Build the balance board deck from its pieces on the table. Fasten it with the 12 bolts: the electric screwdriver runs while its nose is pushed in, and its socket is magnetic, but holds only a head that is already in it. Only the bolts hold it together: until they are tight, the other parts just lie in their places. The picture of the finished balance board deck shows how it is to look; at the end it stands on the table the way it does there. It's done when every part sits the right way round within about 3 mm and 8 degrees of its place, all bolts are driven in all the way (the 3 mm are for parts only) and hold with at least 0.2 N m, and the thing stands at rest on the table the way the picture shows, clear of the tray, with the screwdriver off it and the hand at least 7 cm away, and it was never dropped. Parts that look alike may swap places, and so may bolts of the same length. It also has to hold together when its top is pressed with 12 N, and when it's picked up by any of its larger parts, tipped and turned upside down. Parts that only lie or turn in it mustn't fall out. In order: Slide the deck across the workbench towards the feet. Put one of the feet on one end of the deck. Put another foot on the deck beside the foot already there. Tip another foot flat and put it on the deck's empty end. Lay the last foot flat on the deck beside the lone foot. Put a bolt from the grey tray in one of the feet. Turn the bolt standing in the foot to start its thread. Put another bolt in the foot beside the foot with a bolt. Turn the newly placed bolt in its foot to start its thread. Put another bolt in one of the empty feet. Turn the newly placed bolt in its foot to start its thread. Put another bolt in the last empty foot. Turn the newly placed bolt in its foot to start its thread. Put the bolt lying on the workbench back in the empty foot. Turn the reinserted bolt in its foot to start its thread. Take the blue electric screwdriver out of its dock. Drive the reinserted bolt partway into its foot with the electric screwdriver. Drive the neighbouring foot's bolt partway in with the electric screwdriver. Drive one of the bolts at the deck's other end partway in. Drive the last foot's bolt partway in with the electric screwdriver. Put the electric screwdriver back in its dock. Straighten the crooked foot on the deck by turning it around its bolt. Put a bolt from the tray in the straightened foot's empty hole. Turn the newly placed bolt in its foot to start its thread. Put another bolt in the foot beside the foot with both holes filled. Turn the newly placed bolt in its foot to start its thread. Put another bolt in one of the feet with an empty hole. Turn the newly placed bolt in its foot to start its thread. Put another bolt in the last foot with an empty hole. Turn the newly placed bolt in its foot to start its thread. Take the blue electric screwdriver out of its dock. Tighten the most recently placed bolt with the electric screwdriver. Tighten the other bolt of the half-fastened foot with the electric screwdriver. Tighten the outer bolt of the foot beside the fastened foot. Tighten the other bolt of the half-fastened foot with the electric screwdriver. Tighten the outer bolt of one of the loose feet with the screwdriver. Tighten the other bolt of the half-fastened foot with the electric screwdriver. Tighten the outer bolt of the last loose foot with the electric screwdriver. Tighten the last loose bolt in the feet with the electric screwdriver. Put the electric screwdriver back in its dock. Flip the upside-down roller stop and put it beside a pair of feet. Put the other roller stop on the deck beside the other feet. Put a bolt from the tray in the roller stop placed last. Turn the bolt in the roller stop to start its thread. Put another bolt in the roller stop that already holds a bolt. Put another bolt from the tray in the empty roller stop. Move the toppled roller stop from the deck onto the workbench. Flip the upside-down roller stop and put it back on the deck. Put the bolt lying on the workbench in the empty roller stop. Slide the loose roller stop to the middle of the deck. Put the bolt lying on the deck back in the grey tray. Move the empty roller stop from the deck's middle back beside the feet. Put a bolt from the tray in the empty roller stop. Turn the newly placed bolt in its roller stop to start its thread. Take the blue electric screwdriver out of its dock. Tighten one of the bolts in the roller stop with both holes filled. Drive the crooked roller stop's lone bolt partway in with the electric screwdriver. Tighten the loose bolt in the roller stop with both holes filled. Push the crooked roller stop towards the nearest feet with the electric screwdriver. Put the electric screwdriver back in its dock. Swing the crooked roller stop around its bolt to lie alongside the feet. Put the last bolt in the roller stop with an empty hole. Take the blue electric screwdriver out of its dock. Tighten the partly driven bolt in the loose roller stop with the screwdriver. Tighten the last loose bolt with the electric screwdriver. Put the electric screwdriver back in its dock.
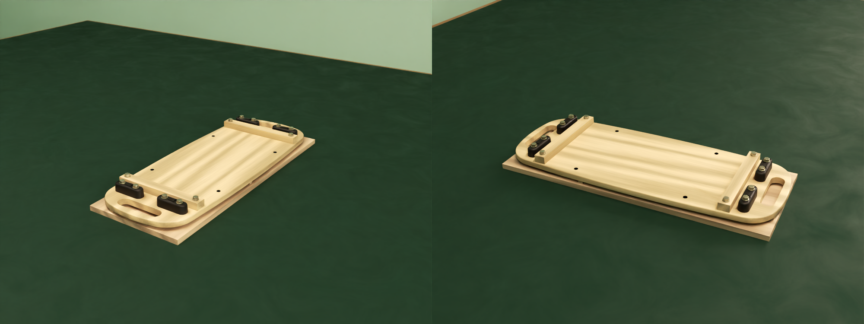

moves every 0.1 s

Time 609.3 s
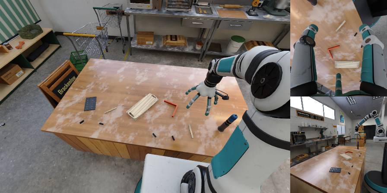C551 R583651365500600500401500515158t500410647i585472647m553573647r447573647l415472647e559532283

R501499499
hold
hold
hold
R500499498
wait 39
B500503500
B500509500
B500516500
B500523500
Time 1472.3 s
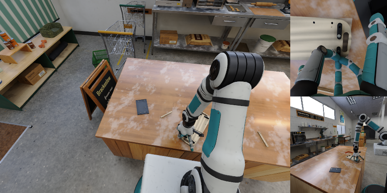C551 R568716337508599493401509514000t500493632i605465635m505506632r494506632l393465634e560554317

R500500499504551497500l501500500
R501500499504551496500
R501500498504551496500
R500500499504551497500
R500500499505551497500
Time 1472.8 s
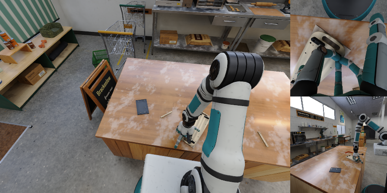C551 R568716337508599493455510589000t500493632i605465635m505506632r495506632l395466635e560554317

R501499499505551496500
R501499499504551497500
R500499499504551497500
R501500499504551497500
R500500499504550497500
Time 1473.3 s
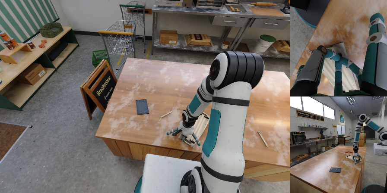C551 R568716337508599493548502588000t500493632i605465635m505506632r495506632l395466635e560554317

R500500500504551496500
R500499500504551496500
R500500499504551497500
R501500499505551497500
R500500499505551496500
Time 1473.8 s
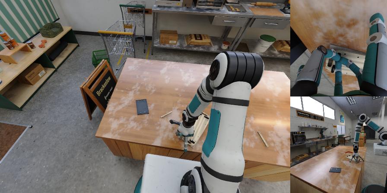C551 R568716337508599493598494521000t500493632i605465635m505506632r494507632l395466635e560554317

R500500499504551496500
R500500499504551497500
R501500499504551497500
R501499499504550497500
R501499499504543497500
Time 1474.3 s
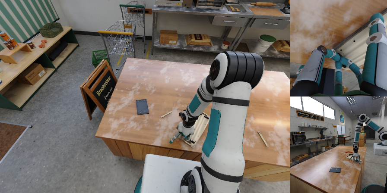C551 R568716337508599493567490426000t500493632i605465635m505506632r495507632l395466635e560554317

R500499499502523498500m499500500r500499500
R500498499500499500500m500501500r500501500
R501498499498473502500t500497500i501500499m501502500r499502500l499500499
R501496499497456503500m502502500
R500494499496451503500t500494500i504499497m503505500r497504500l496499497
